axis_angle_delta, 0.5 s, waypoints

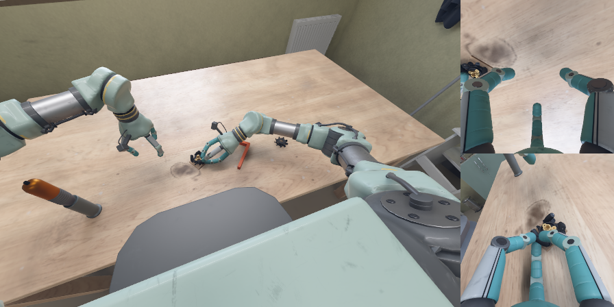R 460 -48 792, -7 88 -48, 62 -34 -70, 8, tips 0 -11 145, 12 5 146, -11 4 146. L 528 134 858, -1 0 -100, -16 99 0, 83, tips 0 50 147, 43 -25 146, -43 -25 146. Base. Camera 95 -24 1331, 54 -19 -82, -33 -94 0

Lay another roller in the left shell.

right gripper: 0.9; thumb: 0.0 -0.2 0.0; index: 0.2 0.0 0.0; middle: -0.2 0.1 0.0
left position: 0.0 0.0 0.0; gripper: 8.3; thumb: 0.0 0.0 0.0; index: 0.0 0.0 0.0; middle: -0.1 0.0 0.0
base: 0.0 0.0 0.0
